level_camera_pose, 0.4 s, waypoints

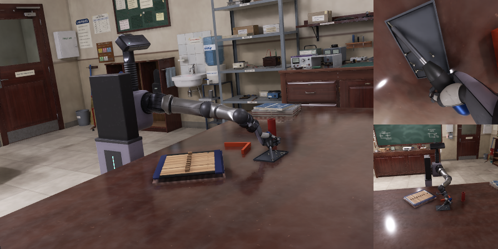R 360 474 1729, 97 15 -18, -10 96 27, 0, tips 13 41 102, 17 49 103, 3 36 103, -10 45 101. Base. Camera 526, -2 20 98, 99 11 0
R590619682597515482490596527000t500500500i500500500m500500500r500500500 B500500500

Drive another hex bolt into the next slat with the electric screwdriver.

R590618681597515482490596527000t499507497i500494498m501499499
